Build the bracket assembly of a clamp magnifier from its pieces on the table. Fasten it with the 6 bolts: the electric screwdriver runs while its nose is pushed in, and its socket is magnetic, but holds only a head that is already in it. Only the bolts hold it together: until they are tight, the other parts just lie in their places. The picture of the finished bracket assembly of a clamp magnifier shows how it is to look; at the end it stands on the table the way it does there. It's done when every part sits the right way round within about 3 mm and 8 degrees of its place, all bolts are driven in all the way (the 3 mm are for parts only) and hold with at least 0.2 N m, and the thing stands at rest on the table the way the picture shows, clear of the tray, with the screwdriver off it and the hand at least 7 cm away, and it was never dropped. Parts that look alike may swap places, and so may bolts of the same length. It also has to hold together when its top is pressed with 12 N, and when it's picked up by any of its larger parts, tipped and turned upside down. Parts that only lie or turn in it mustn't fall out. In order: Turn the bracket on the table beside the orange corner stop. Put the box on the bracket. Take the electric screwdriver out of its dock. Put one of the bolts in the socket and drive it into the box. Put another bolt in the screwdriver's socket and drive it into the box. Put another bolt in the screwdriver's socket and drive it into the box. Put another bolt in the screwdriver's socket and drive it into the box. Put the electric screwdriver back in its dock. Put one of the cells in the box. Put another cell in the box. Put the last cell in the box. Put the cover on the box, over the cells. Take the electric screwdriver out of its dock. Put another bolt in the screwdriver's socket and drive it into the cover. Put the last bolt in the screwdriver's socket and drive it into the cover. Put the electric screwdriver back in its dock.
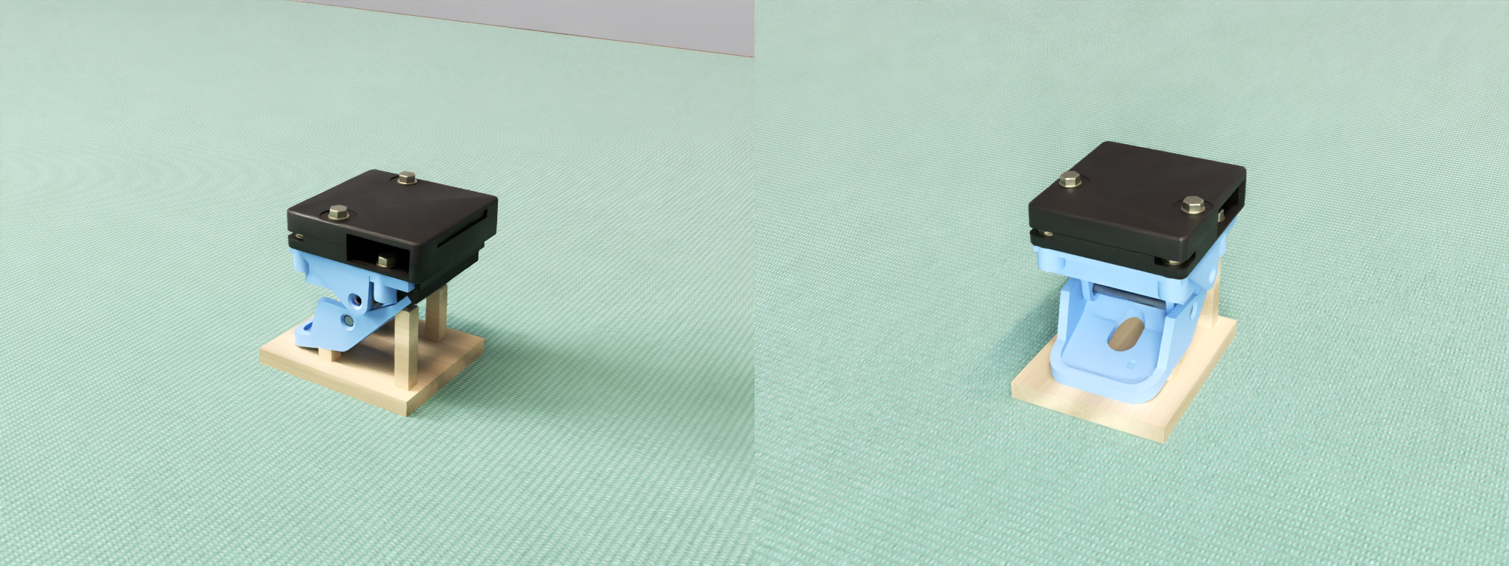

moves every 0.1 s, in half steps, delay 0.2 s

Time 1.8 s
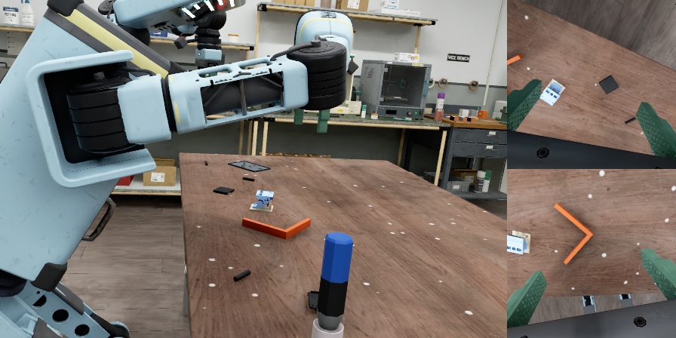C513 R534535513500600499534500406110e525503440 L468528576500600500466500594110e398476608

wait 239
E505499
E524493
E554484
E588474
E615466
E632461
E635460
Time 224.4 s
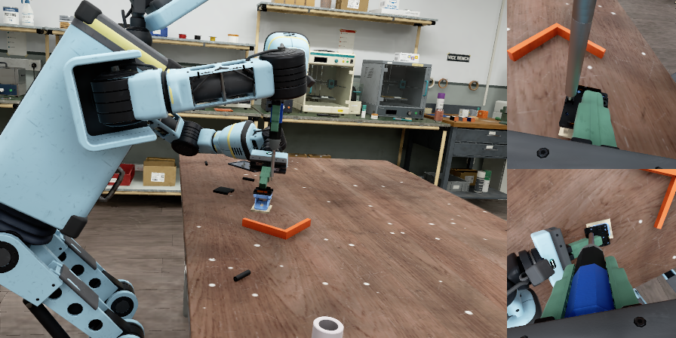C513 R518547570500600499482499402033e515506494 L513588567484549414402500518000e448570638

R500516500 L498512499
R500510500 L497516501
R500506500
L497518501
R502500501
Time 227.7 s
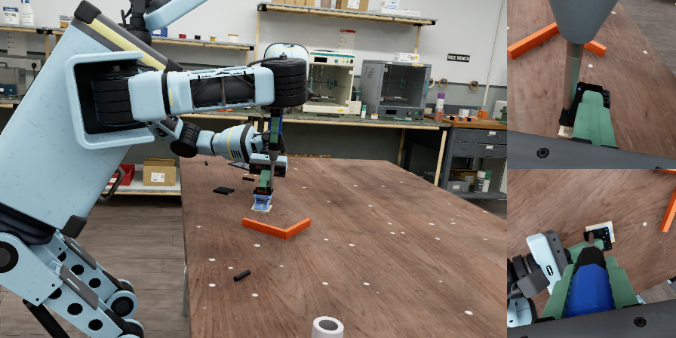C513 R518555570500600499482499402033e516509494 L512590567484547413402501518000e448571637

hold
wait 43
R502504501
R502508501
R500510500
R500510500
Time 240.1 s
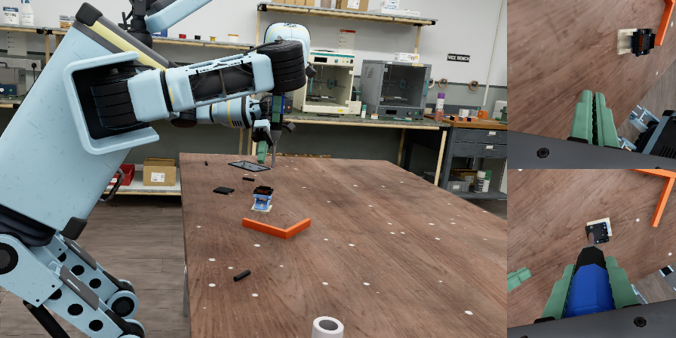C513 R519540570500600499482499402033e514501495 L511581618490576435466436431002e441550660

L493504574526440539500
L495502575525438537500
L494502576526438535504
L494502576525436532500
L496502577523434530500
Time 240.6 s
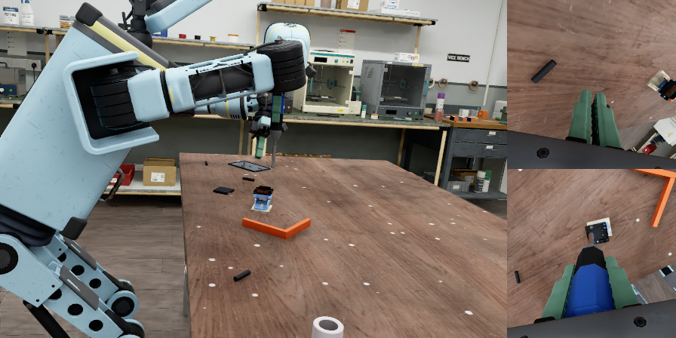C513 R519540570500600499482499402033e514501495 L510582639492586450533455417006e438543665

L497502575524434528500
L497500575523432525503
L495500575522430523500
L495502575522432521500
L495506575523430519500
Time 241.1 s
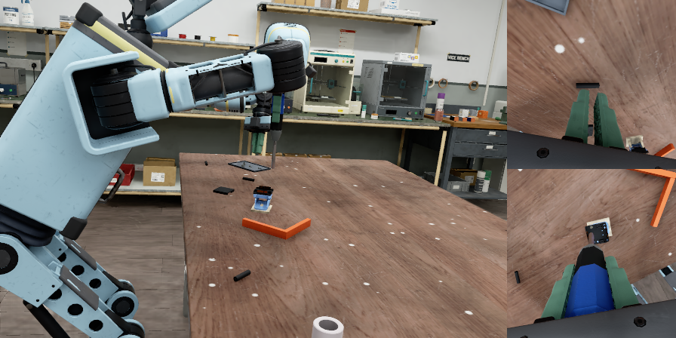C513 R519540570500600499482499402033e514501495 L509582660495594466586487451008e436538668

L495512573522428516500
L496522571521428512500
L497530567520430509500
L496534558519432507500
L497538545517434506500
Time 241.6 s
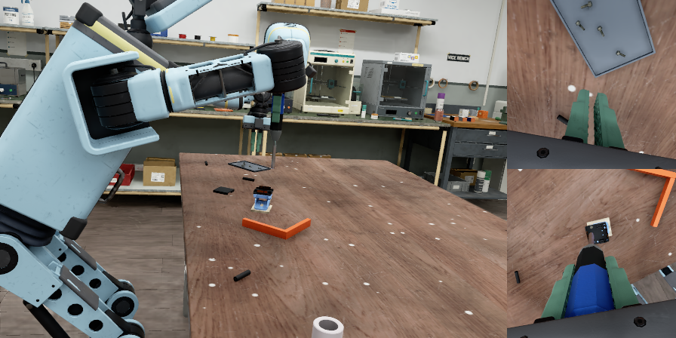C513 R519540570500600499482499402033e514501495 L508586680497599483599505516008e435535669

L498540535518436504500
L498538523516444502500
L498530512513456500500
L498520506507472498500
L499510502504486499500
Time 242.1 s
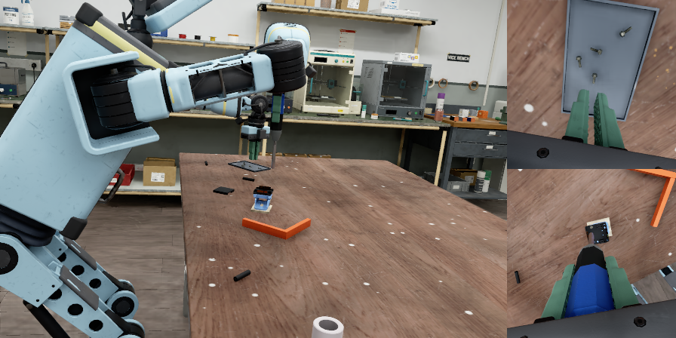C513 R519540570500600499482499402033e514501495 L507596691499600498573502569008e434538669

L500504500502494501500
hold
hold
hold
hold
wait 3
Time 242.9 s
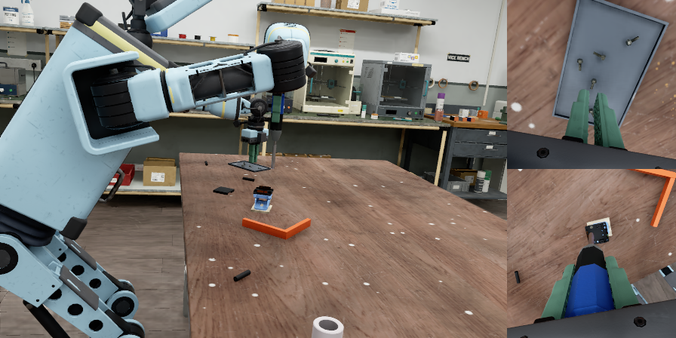C513 R519540570500600499482499402033e514501495 L507598691499600500565500576008e433539669

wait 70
L498502499
L498506499500502500500
L496514499500504500500
L496520499498506499500
L496520501
L497516501501504498500
L500510500
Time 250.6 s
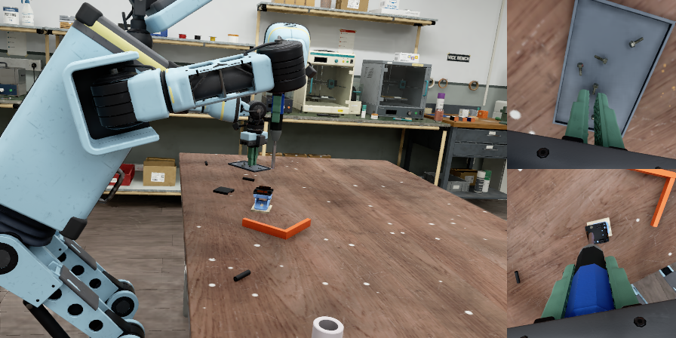C513 R519540570500600499482499402033e514501495 L506601691499600500567501574008e433541669

L500504500500500500500
hold
hold
L501500498500500500503
L501500498500500500503
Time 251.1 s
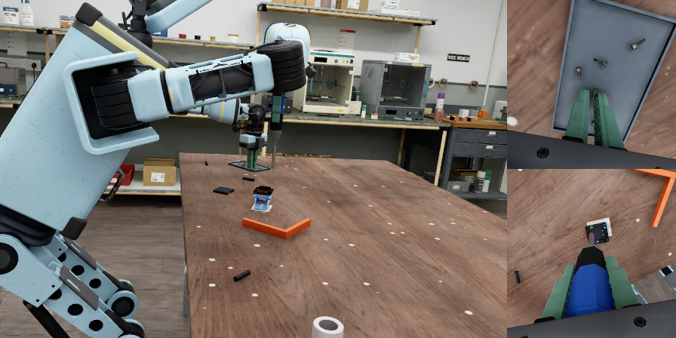C513 R519540570500600499482499402033e514501495 L506603691500600500568500573008e432542669

L500500500500500500496
hold
hold
L497500501
hold
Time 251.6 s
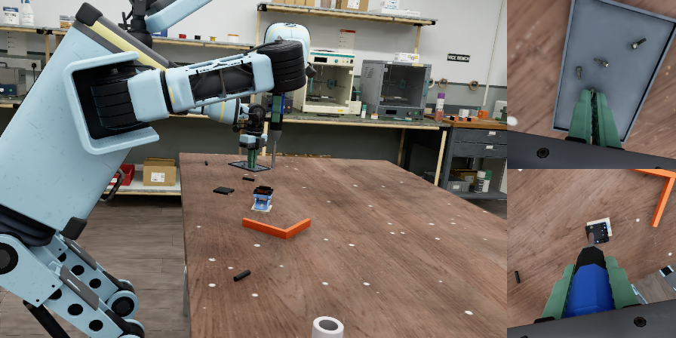C513 R519540570500600499482499402033e514501495 L506603691500600500568500573004e432542669

L497500503
hold
L497502501
L500504500500500500495
hold
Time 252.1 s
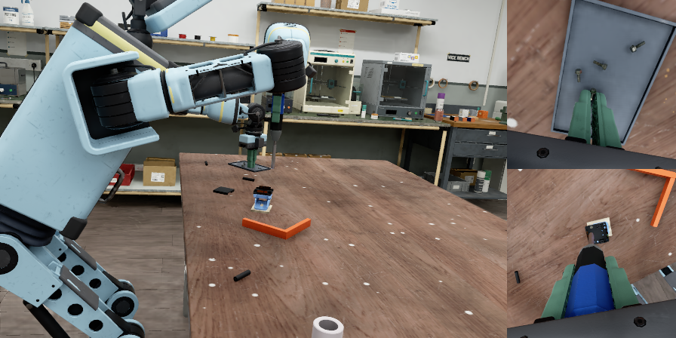C513 R519540570500600499482499402033e514501495 L506603691500600500568500573004e432542669

hold
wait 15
L498502499
L498500499
L500494500
L500480500500502500500
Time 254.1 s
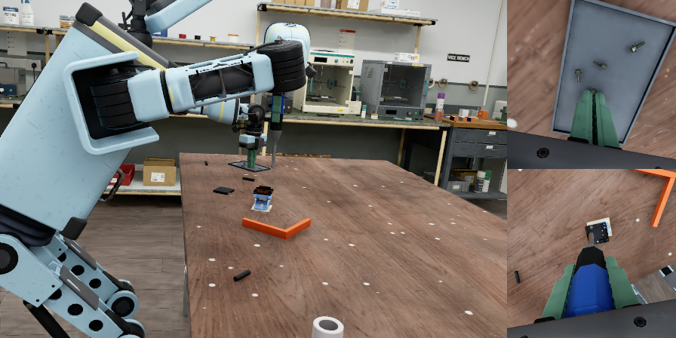C513 R519540570500600499482499402033e514501495 L505604691500600500568500573002e432542669

L500464494498508499500
L502450484494518500500
L504450470487532500500
L506460458481550500500
L506474447477562498500
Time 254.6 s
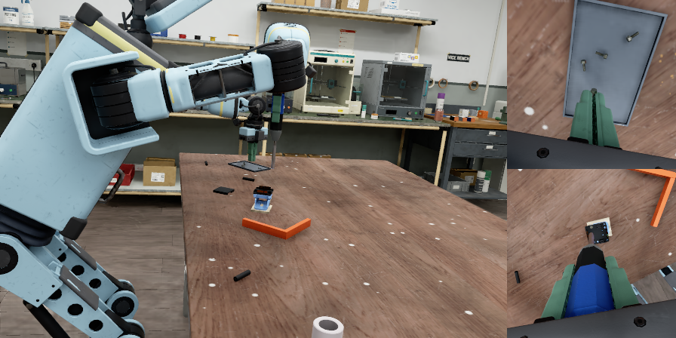C513 R519540570500600499482499402033e514501495 L506595689500600497575502566002e431539670

L505480443477566494500
L505484438474570491500
R499496502 L506486436472570488500
R496494511 L507486437474570484500
R493492525 L509484439473570482500
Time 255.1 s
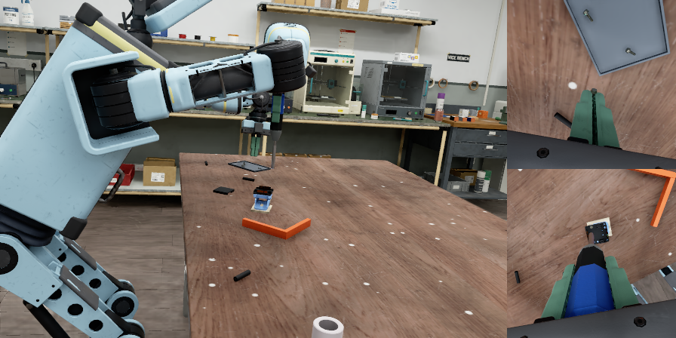C513 R519540570500600499482499402033e514501495 L507589675497597478599507516002e434538669

R489494536 L507484439470568477500
R488500545 L507484437468570472500
R490506539 L508484435468568470500
R494512523 L510484436469564468500
R497512509 L507486439468560465500
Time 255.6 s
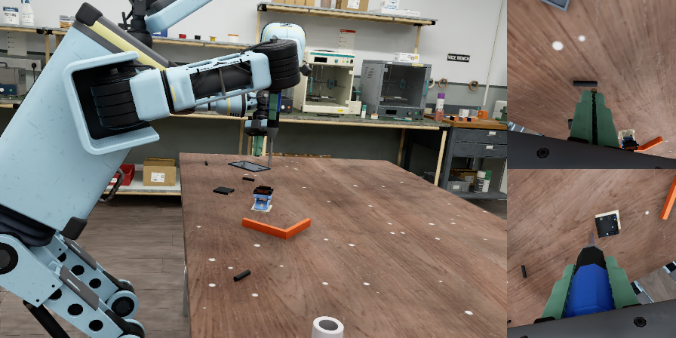C513 R516540579499600499482499402033e511501503 L509584656493588452582478447002e438540666

L507490439469558461500
L506494441468556459500
R500498500 L504496440467554456500
L505498443467552454500
L505500443466550452500
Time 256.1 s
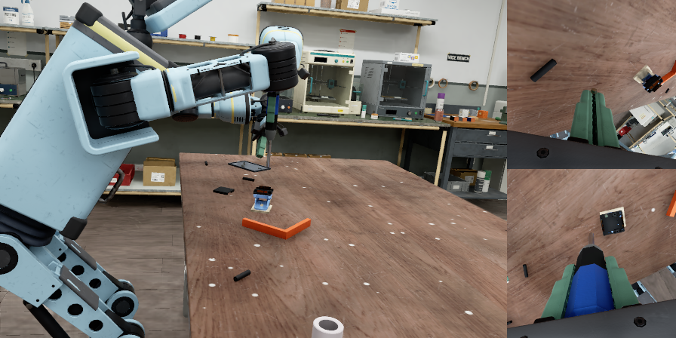C513 R516542581500600499482499402033e511502506 L511581641490575435534441427002e441545662

L504500440467546450500
L502502439467542448500
L504500436464540445500
L506498434462540440500
L506498434463538438500
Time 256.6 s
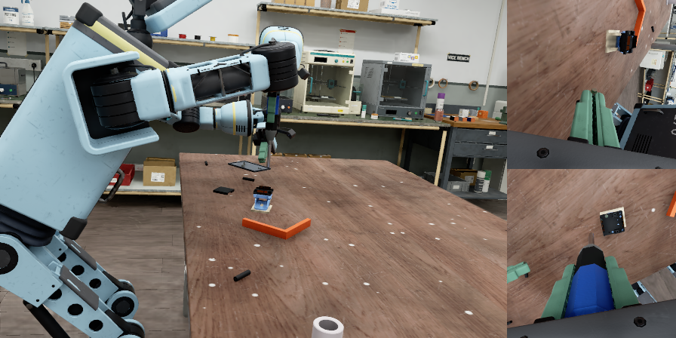C513 R516542581500600499482499402033e511502506 L512581623487555417463420453002e444553657

L505498438463532438500
L504500440463528438500
L504500440463524438500
L504498440464520439500
L503498444468516442500
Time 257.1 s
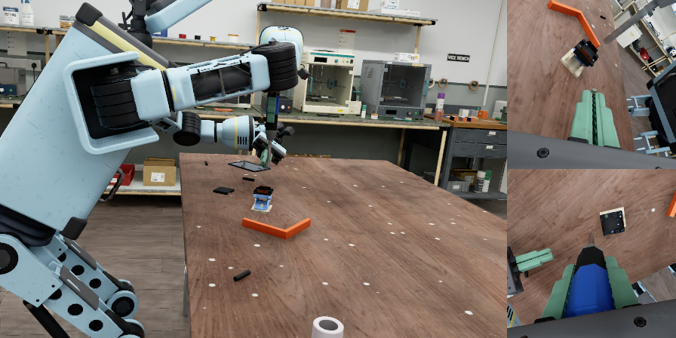C513 R516542581500600499482499402033e511502506 L514581605484531406414450498002e446563648

L502500446471512449500
L500502447477508462500
L496504450486506474500
L491504452494502487500
L491504461
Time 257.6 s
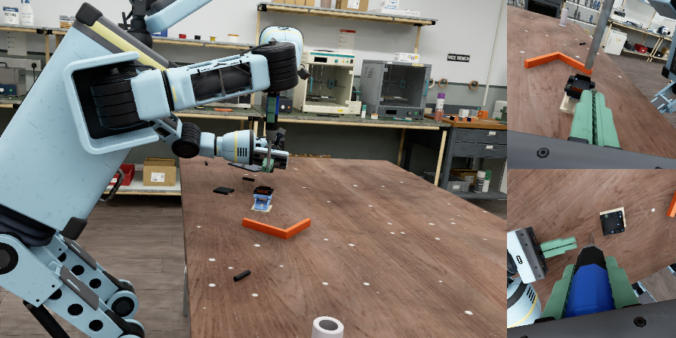C513 R516542581500600499482499402033e511502506 L515581591482514403402493517002e447571639

L493504472500500500500
L497504484
L501504492
hold
hold
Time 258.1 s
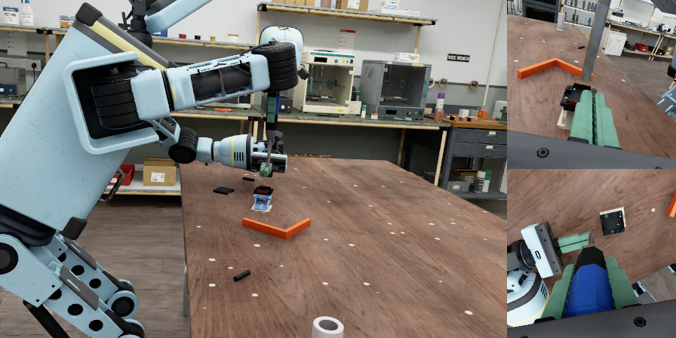C513 R516542581500600499482499402033e511502506 L513582582482512402402499518002e446575636

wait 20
R497500501
R495500502
R490502503
R489504502
R490506503
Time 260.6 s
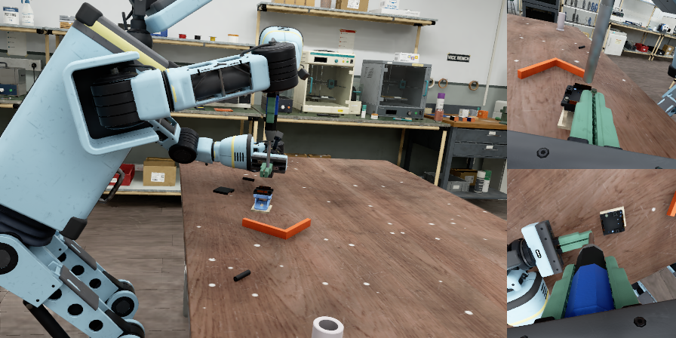C513 R515543582500600499482499402033e511502506 L513582581482512402402499518002e446575636

R495506502 L498498499
R497504501
R498504499
R498504499
R499504497
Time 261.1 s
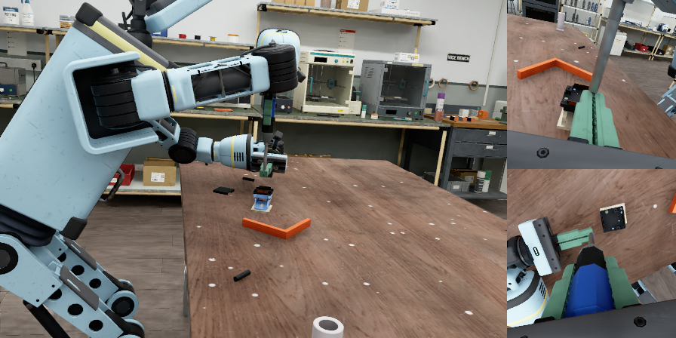C513 R513544582500600499482499402033e511503507 L513582581482512402402499518002e446575636

R499506497 L502496501498500499500
R501508498
R500510500
R500512500
R498510499
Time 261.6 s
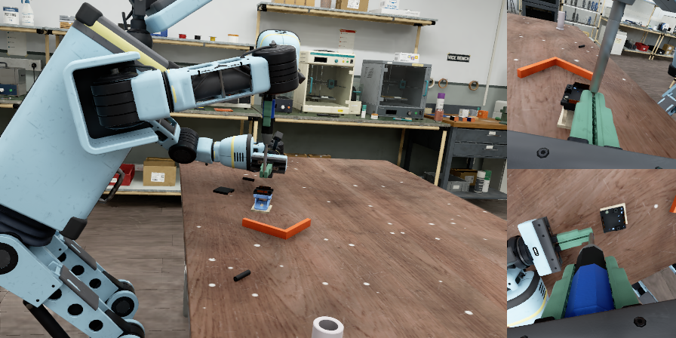C513 R513545582500600500482500402033e511503506 L513583581482513402402499518002e446575636

hold
R500504500
R500498500
R500496500
R499498502
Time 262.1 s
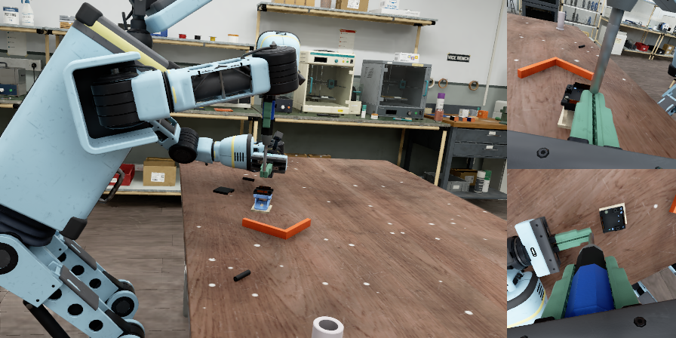C513 R513546582499600499482499402033e511504506 L513582581482513402402500518002e446575636

hold
hold
R500502500
hold
hold
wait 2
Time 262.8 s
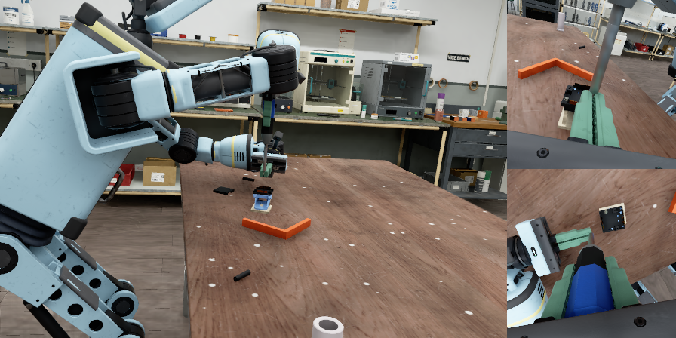C513 R513545582499600499482499402033e511503506 L513582581482512402402500518002e446575636

hold
hold
L498500499500500500514
L498500499500500500504
L500500500500500500505
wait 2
R498494499
R498492499
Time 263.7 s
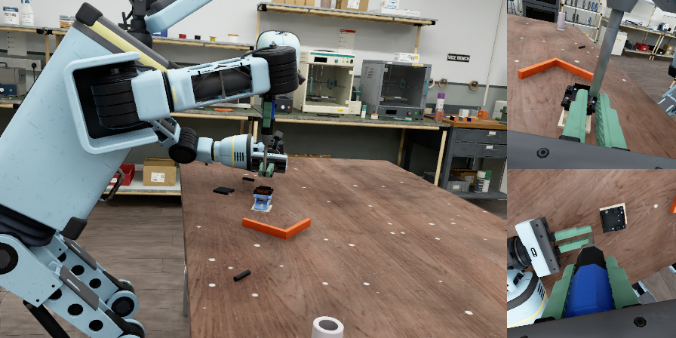C513 R513546582500600499482499402033e511504506 L513582581482513402402500518011e446575636

R500488500 L500502500
R500484500 L500504500500500500503
R496486492 L499506496503500499500
R492490480 L498506489507500498492
R490492467 L499506478516500497500
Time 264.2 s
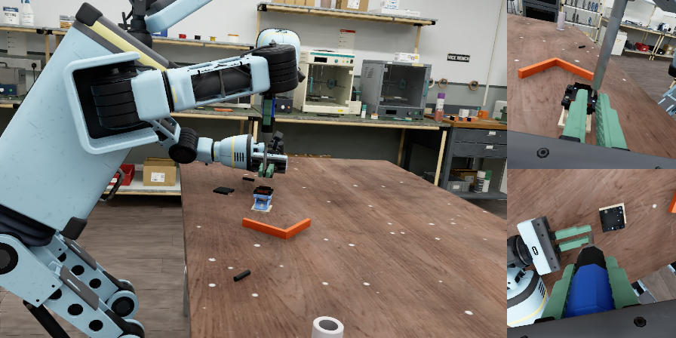C513 R513544582500600499482499402033e511503506 L513583581482512402402500518014e446575636

R488494457 L502506469523502495489
R484496454e510494455 L504504465527502495500
R484498454 L504504465527500495500
R486500457 L504504465527500495500
R488502462 L504506465527500495500
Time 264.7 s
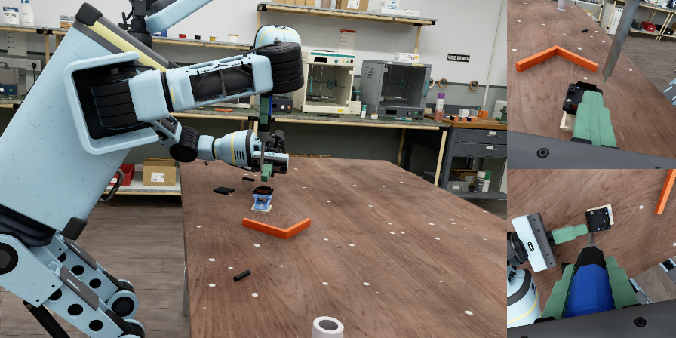C513 R510543573500600500482500402033e513502497 L514584575482529406402500519000e447574636

R490510473 L505510474520500497500
R494516487 L503512486511500498500
R499520497 L501514496507500498500
R500522500 L499514497
R500524500 L498516499500500500500
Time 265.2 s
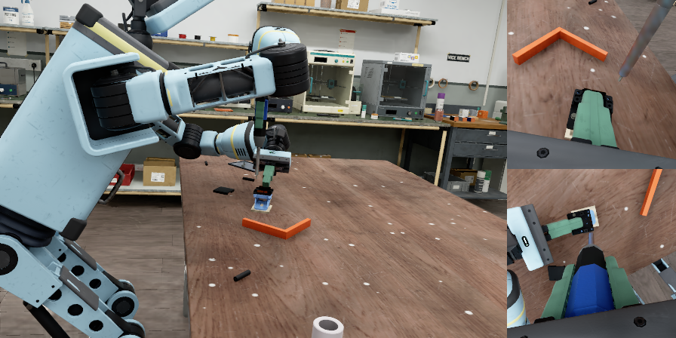C513 R507545564500600500482499402033e515503489 L515587567483548414402500519000e450571635

R498524499 L497518501
R498520499 L499516502
R500514500 L499516502
R502508501 L500518500
R502504501 L500520500
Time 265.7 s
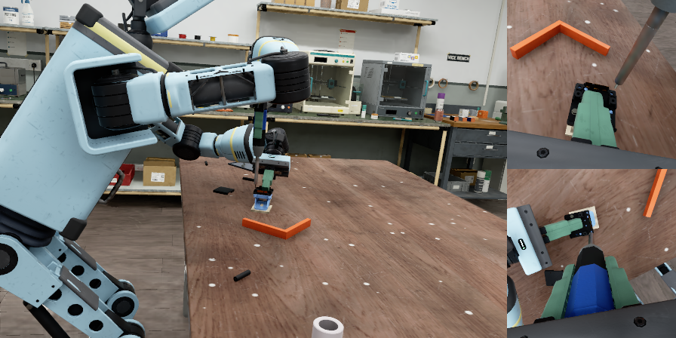C513 R507552564500600499482499402033e516507488 L515590567484549414402500519000e450572635

hold
R502500501
hold
hold
hold
hold
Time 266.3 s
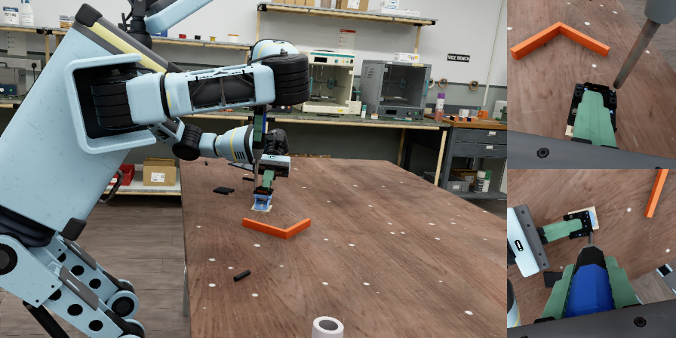C513 R507553564500600499482499402033e516508488 L515590567483548414402501519000e450572634

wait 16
R504502499
hold
R503504499
R502504501
R502504501
R502504501
R502506501
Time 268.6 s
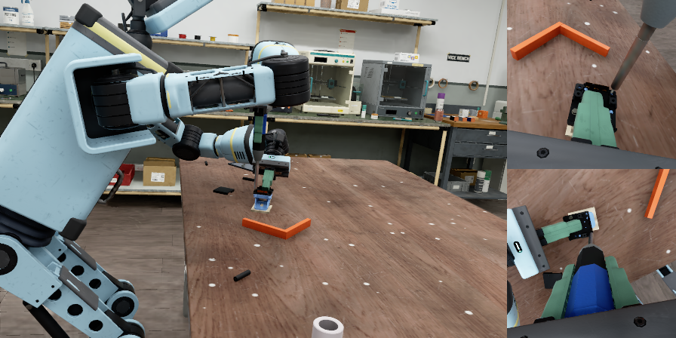C513 R507554564500600499482499402033e516508488 L515590567483548414402501519000e450572634

hold
hold
hold
hold
hold
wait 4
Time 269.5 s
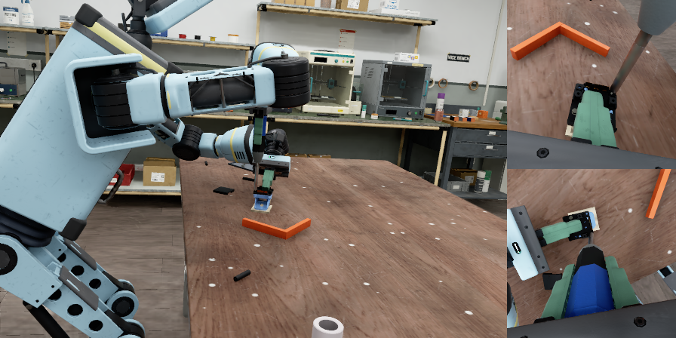C513 R507555564500600499482499402033e516509488 L515590567483548414402501519000e450572634

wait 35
R502502501
R502506501
R503510499
R503510499
R502510501
R502508501
R502508501
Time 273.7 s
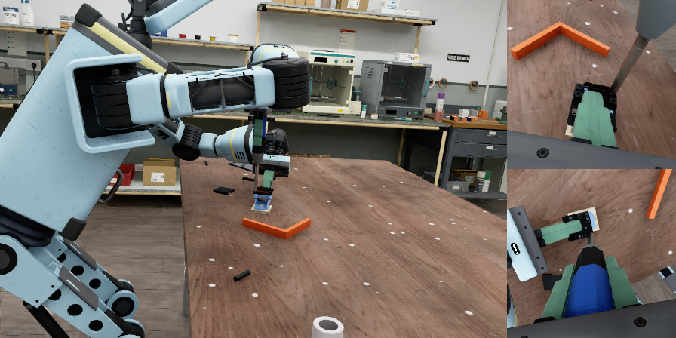C513 R507557564500600500482500402033e517510488 L515590567484548414402501519000e450572634

hold
R503510499
hold
R502508501
hold
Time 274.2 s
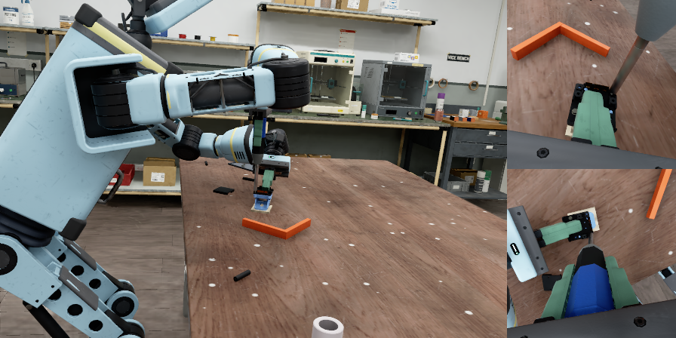C513 R507557564500600499482499402033e517510488 L515590567484548414402501519000e450572634

R502510501
hold
hold
hold
hold
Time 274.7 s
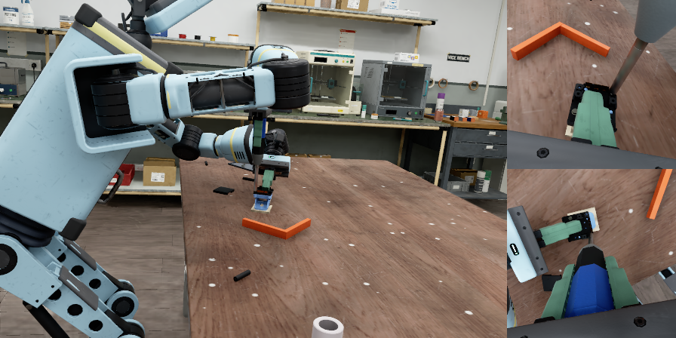C513 R507557564500600499482499402033e517510488 L515590567484548414402501519000e450572634

hold
R504510501
hold
hold
hold
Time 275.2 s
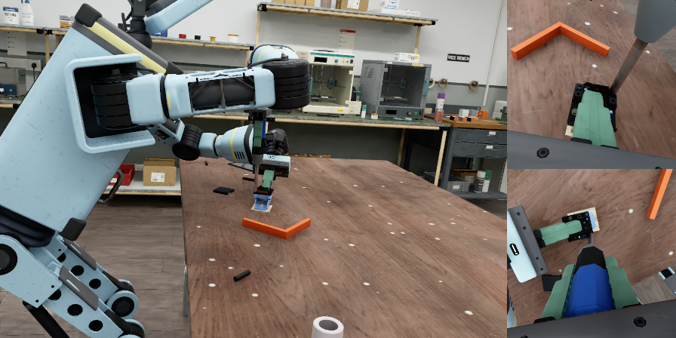C513 R507557564500600499482499402033e517510488 L515590567484548414402501519000e450572634

R502510501
R502512501
R502508501
hold
R503510499
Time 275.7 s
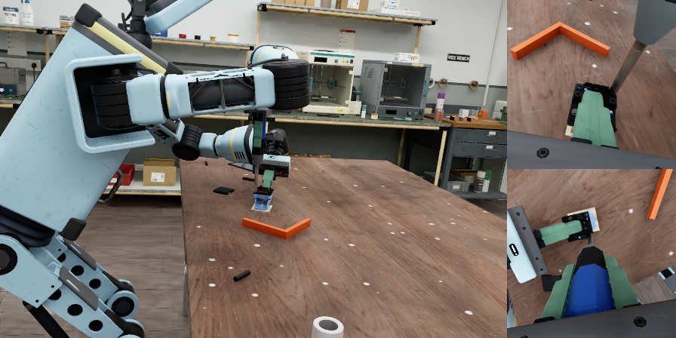C513 R507558564500600499482499402033e517510488 L515590567484548414402501519000e450572634

hold
hold
hold
hold
R502510501
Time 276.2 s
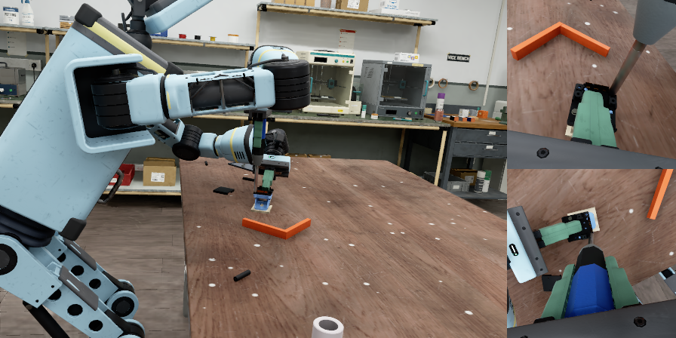C513 R507558564500600500482500402033e517510488 L515590567484548414402501519000e450572634

hold
hold
hold
hold
hold
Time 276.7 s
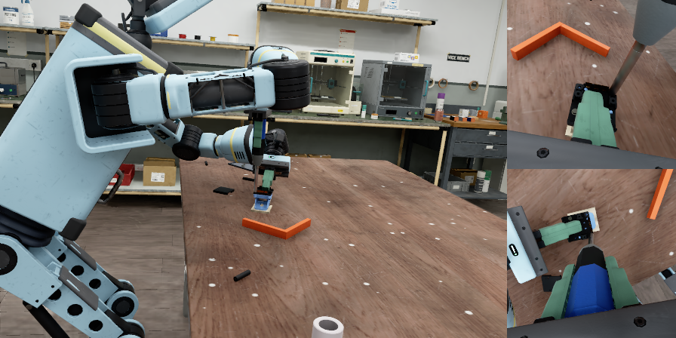C513 R507558564500600499482499402033e517510488 L515590567484548414402501519000e450572634

R502510501
hold
hold
hold
R504510501
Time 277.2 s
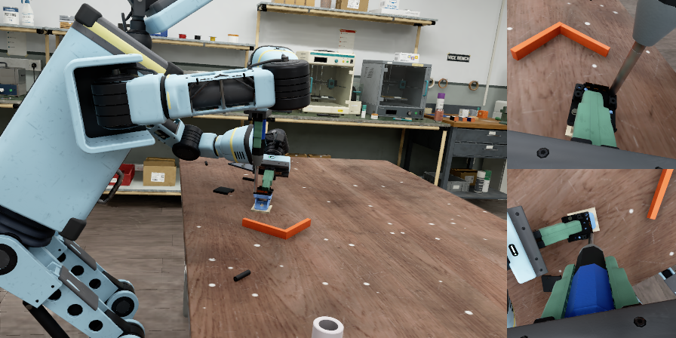C513 R507558564500600499482500402033e517510488 L515590567484548414402501519000e450572634

hold
hold
R502510501
hold
hold
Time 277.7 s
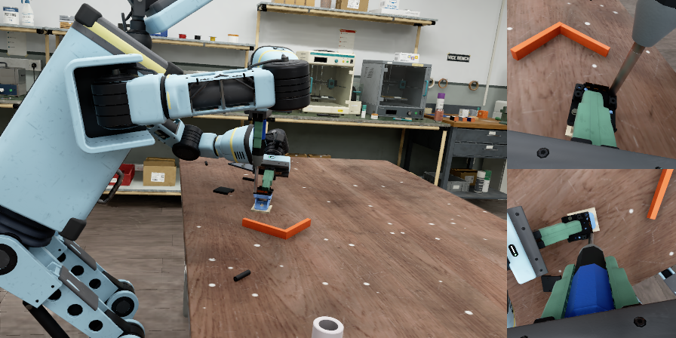C513 R507558564500600499482499402033e517510488 L515590567484548414402501519000e450572634

hold
Re507606515
hold
R504514499
R504510499
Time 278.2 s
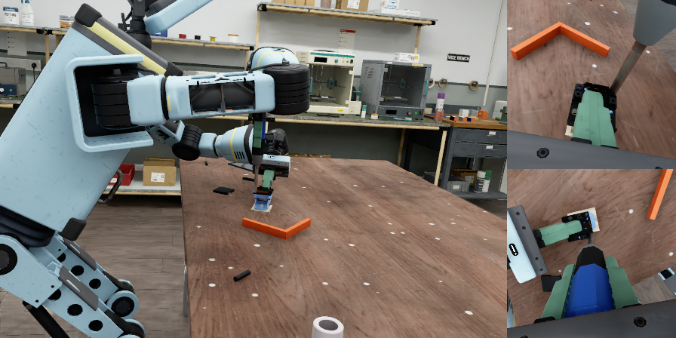C513 R507558564501600499483499401032e517518490 L515590567484548414402501519000e450572634

hold
hold
hold
R501508503e501492498
R501504503
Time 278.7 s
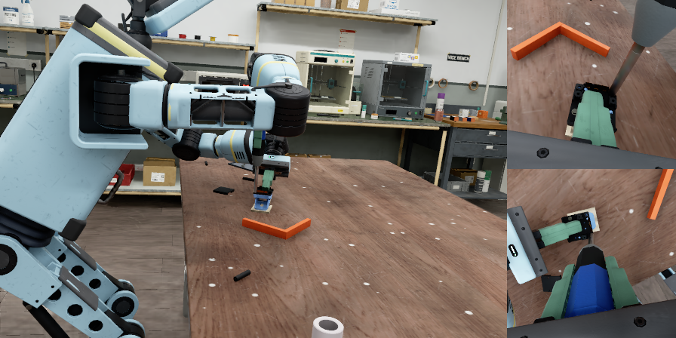C513 R507558564500600500482499402033e518523490 L515590567484548414402501519000e450573634

R502500501e500482494
R502490501e499470491
R502480501e498460493 L499518502
R502464501e496450494 L499514502e499496504
R501452498e491444495 L501506504
